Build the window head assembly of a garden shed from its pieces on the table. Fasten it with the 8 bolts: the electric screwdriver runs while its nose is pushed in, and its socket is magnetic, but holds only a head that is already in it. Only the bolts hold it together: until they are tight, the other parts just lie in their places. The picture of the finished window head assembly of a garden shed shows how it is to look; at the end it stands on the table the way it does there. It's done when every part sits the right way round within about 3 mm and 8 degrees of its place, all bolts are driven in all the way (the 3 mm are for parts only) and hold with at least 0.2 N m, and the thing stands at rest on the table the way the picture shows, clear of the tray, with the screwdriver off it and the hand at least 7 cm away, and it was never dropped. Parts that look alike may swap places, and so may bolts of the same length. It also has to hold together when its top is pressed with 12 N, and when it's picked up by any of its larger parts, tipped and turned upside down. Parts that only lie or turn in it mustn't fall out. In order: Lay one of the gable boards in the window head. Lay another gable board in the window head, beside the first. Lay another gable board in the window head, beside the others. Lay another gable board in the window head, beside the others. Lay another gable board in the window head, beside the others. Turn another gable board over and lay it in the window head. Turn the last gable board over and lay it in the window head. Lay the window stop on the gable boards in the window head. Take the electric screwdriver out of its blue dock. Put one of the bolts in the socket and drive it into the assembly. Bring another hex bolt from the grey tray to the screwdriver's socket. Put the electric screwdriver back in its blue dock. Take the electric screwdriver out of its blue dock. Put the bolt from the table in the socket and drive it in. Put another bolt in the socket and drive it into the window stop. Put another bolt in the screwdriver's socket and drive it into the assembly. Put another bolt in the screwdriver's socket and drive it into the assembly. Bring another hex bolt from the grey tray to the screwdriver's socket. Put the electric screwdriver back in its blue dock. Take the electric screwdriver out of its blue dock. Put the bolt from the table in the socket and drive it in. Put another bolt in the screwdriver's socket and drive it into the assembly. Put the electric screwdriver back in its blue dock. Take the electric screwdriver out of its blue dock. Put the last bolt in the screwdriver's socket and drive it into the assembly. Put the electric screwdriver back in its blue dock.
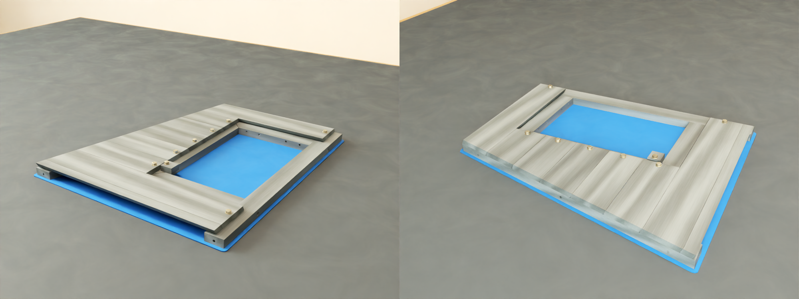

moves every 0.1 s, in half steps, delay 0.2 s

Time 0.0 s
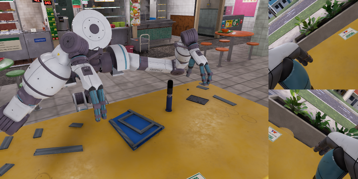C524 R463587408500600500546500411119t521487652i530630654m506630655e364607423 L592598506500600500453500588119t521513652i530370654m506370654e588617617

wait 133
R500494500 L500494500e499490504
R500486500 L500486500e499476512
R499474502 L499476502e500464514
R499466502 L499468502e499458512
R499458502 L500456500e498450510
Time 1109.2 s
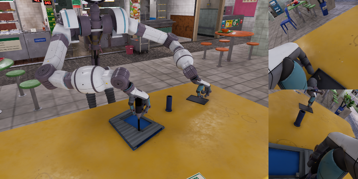C524 R505636478493600500594506533020t522532652i533568653m508577654e379588499 L635668574506599490410501456003t524459633i527425635m509445593e582578673

Rt500529491 L498514499
L497510501
L497506501
L495502497
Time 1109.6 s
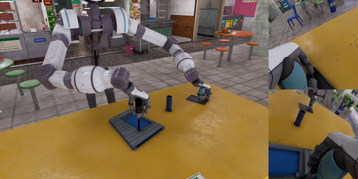C524 R505636478493600500594506533020t522532652i533568653m508578654e379588499 L636671572507599490413502451004t524459633i527425635m509445593e581581670

L491500496
L487500494
L487502494
L486502493
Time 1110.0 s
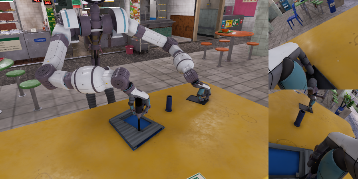C524 R505636478493600500594506533020t521532652i533568653m508578654e379588499 L634671571508599491413502451004t524459633i527425635m509445593e581582670

L486500493
L484500492
L486500491i500499500
L488500492
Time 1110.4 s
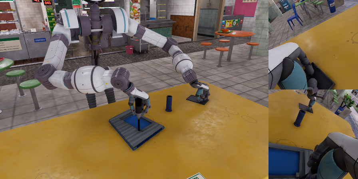C524 R505636478493600500594506533020t521532652i533568653m508578654e379588500 L631671570508599490413502451004t524459633i527425635m509445593e580583669

L491498496
L495494497
L498490499
Rt500529491 L499486502
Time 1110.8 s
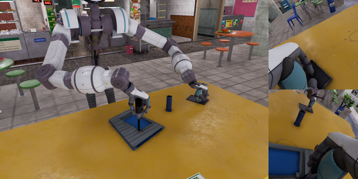C524 R505636478493600500594506533020t521532652i533568653m508578654e379588500 L629671568508599491413502451004t524460633i527424635m509445593e580583668

L499486502
hold
hold
hold
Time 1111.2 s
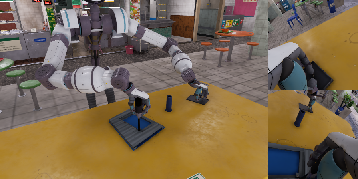C524 R505636478493600500594506533020t521532652i533568653m508578654e379588500 L629668568508599490413502451004t524460633i527424635m509445593e581582669

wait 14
Rt499529491
hold
hold
Rt500529491
